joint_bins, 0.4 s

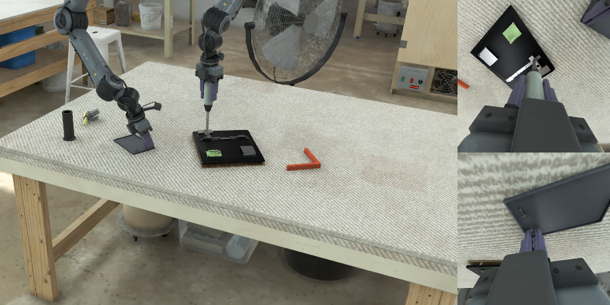R joints -24 11 0 78 -38 -36 142, 211 -208 779, 12 35 -93, -94 33 0, 7. L joints 69 -2 -116 78 -62 -16 82, 362 -43 969, 0 1 -100, -100 0 0, 35. Torso joints 683. Base. Camera 1497 -1484 1663, -52 73 -45, 80 60 6

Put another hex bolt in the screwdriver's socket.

128 128 129 128 129 129 128 0 128 128 128 128 128 128 128 1 128 128 128 128
